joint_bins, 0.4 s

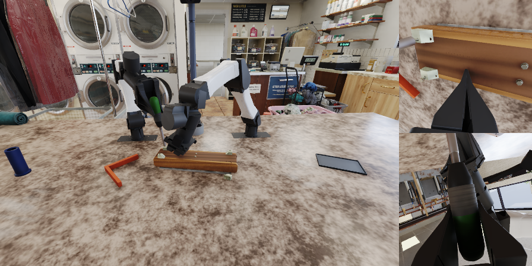R joints 26 -46 136 25 74 0, 286 -139 968, 67 63 -41, -64 76 11, 33. L joints 44 41 66 62 70 23, 331 -65 821, -11 -38 -92, 36 85 -39, 0. Camera 922 -11 1167, -91 4 -41, 5 100 -1

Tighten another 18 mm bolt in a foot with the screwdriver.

148 123 130 128 153 127 77 128 128 128 128 128 128 0
